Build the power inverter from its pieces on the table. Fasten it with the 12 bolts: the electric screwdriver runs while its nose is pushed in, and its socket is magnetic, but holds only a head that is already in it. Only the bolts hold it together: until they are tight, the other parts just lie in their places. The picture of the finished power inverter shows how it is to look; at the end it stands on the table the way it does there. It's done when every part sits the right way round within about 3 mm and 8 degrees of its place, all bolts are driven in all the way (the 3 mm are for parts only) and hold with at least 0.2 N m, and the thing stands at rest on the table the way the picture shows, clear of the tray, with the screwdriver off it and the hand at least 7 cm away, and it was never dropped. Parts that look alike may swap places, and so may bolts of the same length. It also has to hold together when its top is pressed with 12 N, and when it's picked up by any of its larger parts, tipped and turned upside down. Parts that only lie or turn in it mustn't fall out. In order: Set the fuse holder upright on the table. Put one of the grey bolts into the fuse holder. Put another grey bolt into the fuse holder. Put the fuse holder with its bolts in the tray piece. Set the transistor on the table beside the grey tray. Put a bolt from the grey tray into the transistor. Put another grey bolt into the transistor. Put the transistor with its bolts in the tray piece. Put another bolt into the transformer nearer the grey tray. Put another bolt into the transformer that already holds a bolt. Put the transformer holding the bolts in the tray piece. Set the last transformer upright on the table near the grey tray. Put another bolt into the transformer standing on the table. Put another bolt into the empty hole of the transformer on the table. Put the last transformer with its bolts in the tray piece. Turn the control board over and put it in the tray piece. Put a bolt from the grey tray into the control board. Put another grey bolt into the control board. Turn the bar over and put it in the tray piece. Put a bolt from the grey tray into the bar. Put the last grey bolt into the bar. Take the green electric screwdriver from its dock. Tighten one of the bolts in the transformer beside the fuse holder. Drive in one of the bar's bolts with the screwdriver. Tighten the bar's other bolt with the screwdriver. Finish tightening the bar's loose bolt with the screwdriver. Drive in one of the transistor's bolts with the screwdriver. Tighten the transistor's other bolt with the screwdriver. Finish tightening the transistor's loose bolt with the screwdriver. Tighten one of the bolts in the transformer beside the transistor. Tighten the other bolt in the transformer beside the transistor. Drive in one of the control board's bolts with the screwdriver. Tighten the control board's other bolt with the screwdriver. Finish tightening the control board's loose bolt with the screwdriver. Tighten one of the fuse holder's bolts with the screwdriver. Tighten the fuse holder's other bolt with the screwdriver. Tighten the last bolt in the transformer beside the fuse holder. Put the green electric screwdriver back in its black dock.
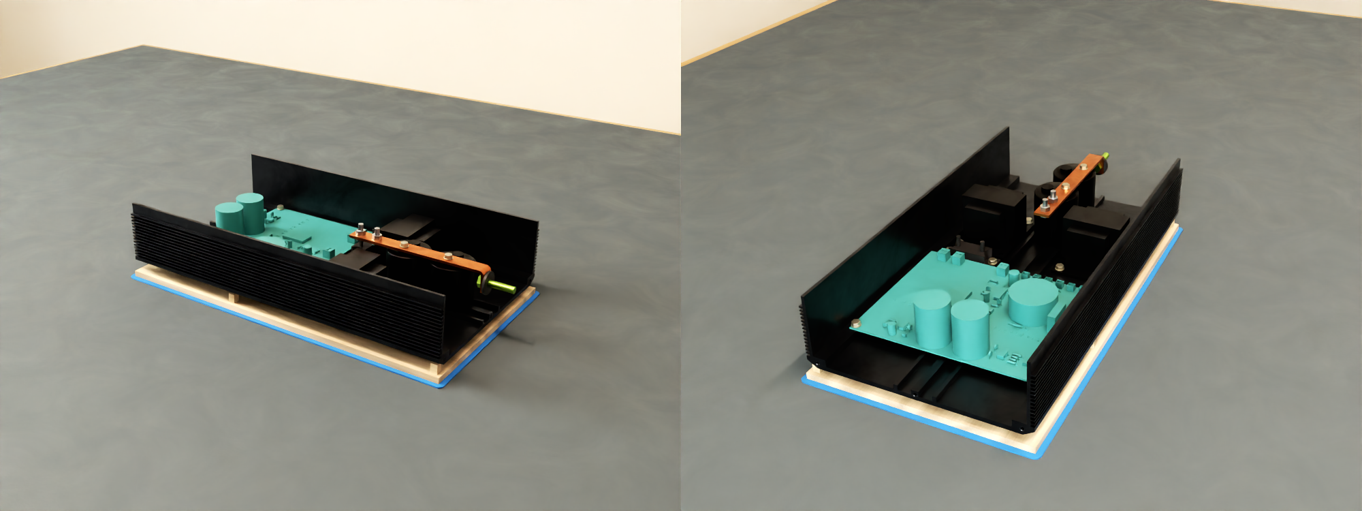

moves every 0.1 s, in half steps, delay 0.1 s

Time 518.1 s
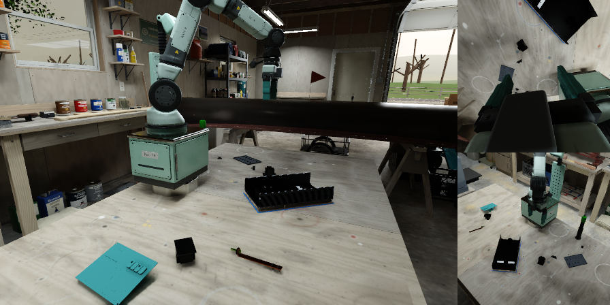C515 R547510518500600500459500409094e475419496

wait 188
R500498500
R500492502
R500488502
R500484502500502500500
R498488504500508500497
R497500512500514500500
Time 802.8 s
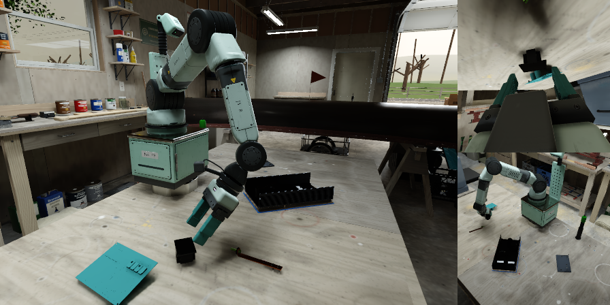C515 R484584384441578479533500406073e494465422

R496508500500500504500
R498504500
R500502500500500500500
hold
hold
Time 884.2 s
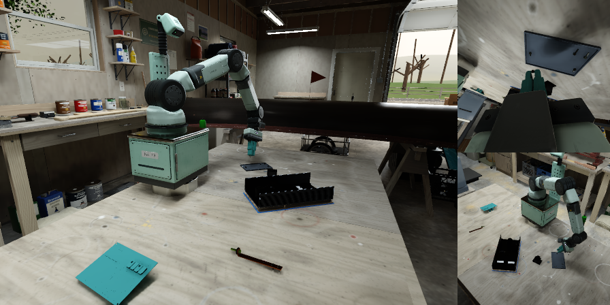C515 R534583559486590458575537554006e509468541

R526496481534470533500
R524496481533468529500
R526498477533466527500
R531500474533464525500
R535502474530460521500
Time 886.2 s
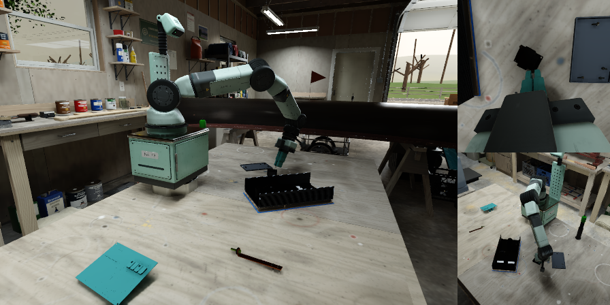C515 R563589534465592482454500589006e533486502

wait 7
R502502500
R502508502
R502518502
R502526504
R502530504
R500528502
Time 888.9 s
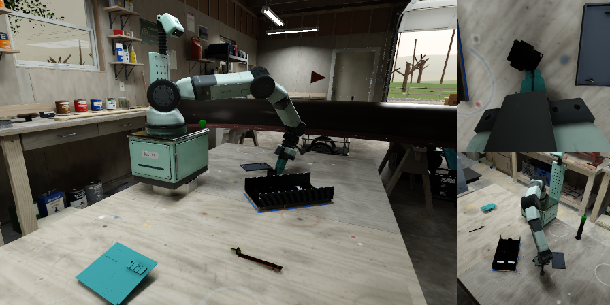C515 R563598534466592482454500589006e534493504

hold
R500502502
hold
hold
R498500500
hold
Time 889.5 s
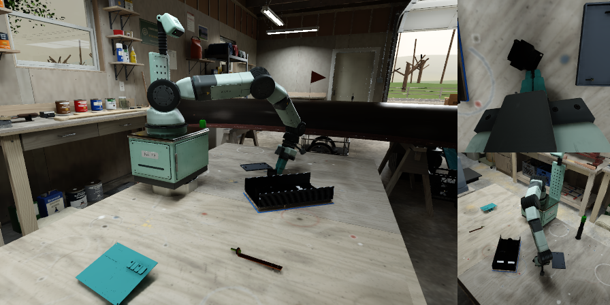C515 R563598534465592482454500589006e534494504

R498502500
R500502498
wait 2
R502500498
hold
R502502502
hold
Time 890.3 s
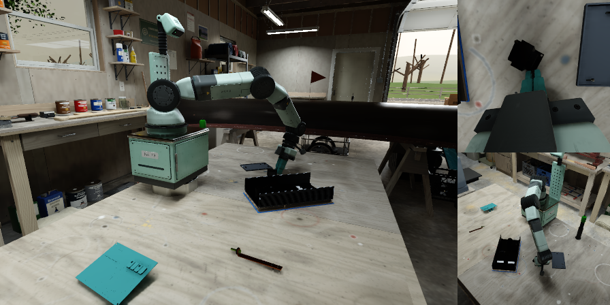C515 R563598534465592482454500589006e534494504

R500500504
R498500504
R498502502
R498502498
hold
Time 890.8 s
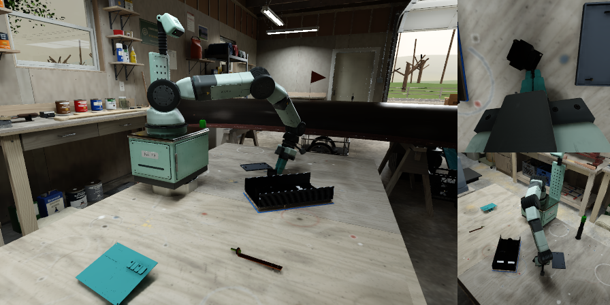C515 R563598535465592482454500589006e534494504

R500500498
hold
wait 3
Re501504492
hold
R500502498
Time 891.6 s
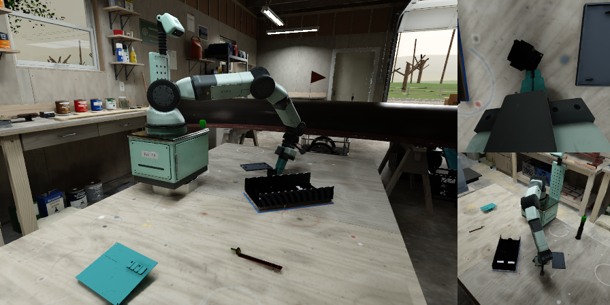C515 R563598534465592482454500589006e534494503

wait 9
R498502500
R498500500
R498500498
R500502498
R502502498
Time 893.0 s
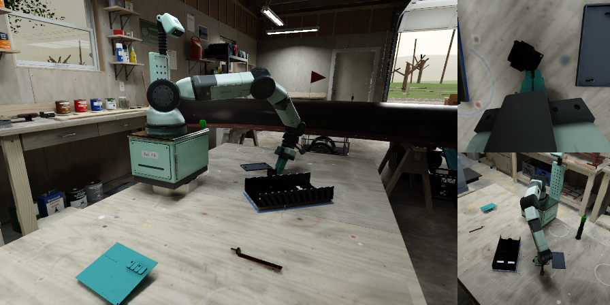C515 R563598534465592482454500589006e534494503

R502500500
hold
R502500502
R502502504
R500502504
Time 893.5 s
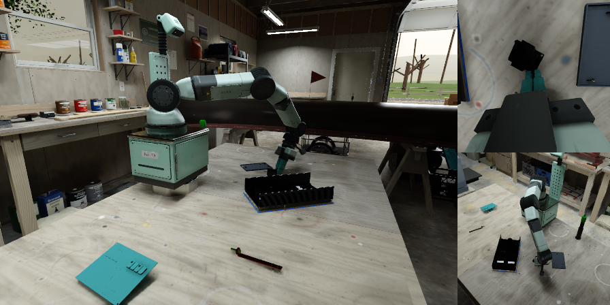C515 R563598534465592481454501589006e534495503

hold
R498500504
R496500500
hold
R500502496
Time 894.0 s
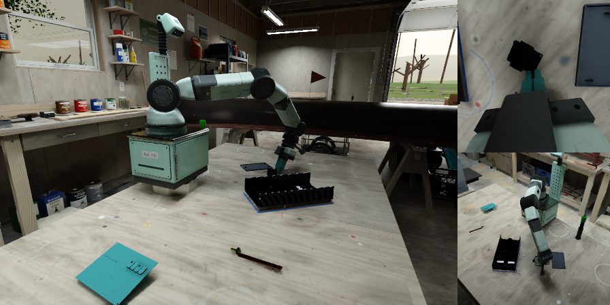C515 R563598534465592482454500589006e534494503

hold
R502502496
hold
R502500500
R500500502
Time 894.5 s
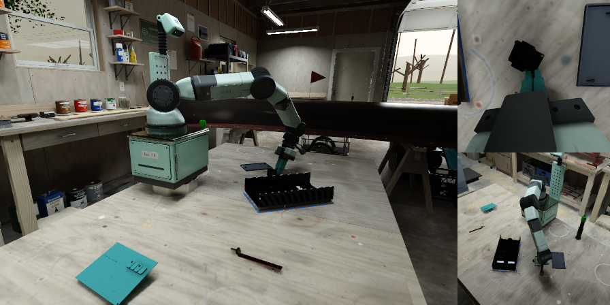C515 R563598534465592482454500589006e535494502

hold
hold
R500500502
hold
hold
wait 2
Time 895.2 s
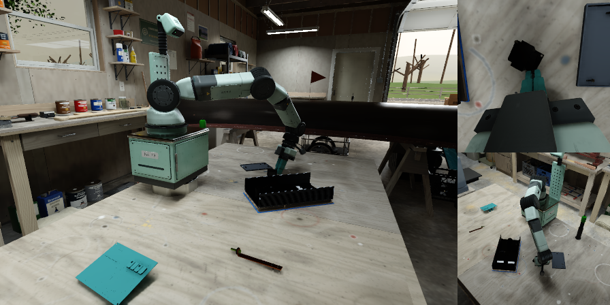C515 R563598534465592482454501589006e534494503

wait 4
R502502500
hold
R502500502
hold
R500502504
R498502500
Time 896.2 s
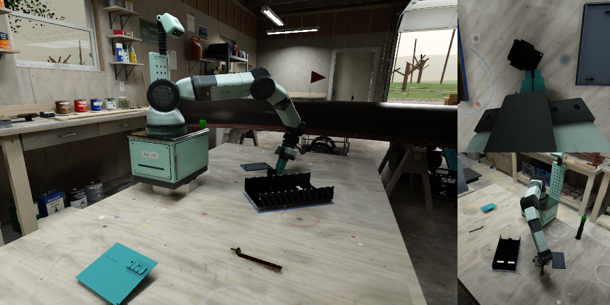C515 R563598534465592482454500589006e534494503

R496500500
R496500498
R498502496
R500502496
R502500496
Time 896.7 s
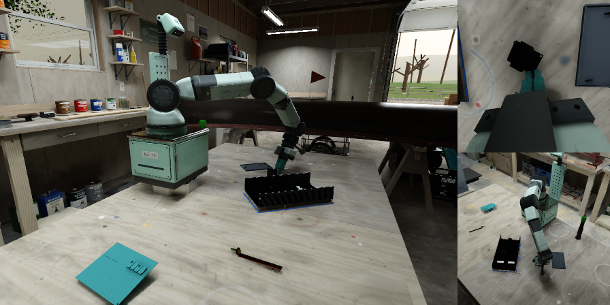C515 R563598534465592482454500589006e534494503

R504500496
R504502500
hold
R502500504
R503500506
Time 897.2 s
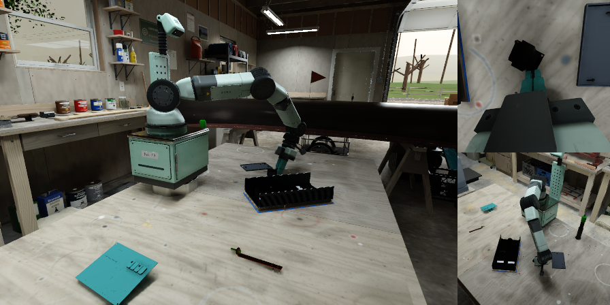C515 R563598534465592482454500589006e535495503

R500502504
R496502502
R494500501
R494502499
R497502494
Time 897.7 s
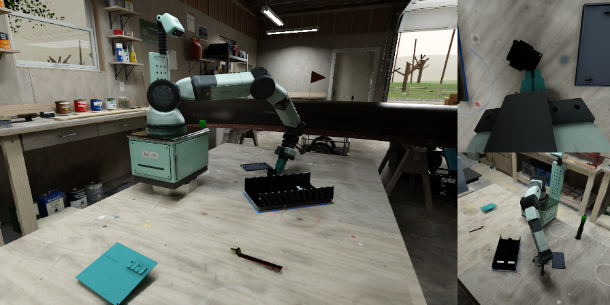C515 R563598535466592482454500589006e534494503

R499500494
R501500494
R504500498
R502502502
R500500504
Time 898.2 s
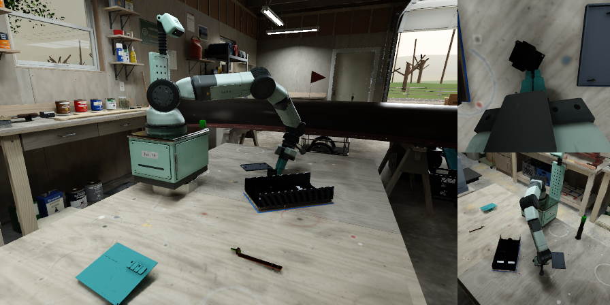C515 R563598534465592482454500589006e535494502

hold
R500500502
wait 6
R500502500
hold
hold
R502500500
hold
R502502500
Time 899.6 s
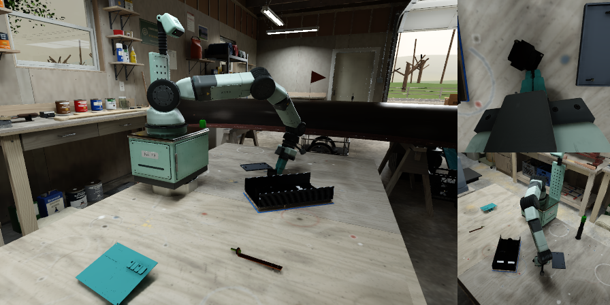C515 R563598534465592482454500589006e534494503

R500502502
hold
R496500502
hold
R496502498
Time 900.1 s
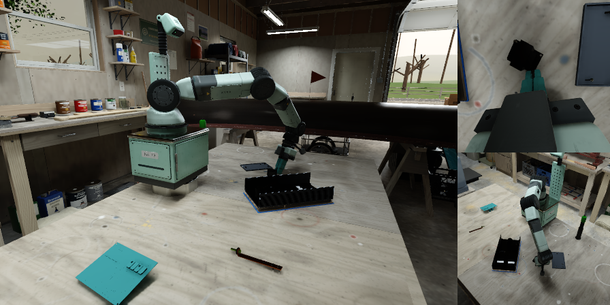C515 R563598535465592482454500589006e534494503

hold
R498500496
R499500494
R504502496
R506500497
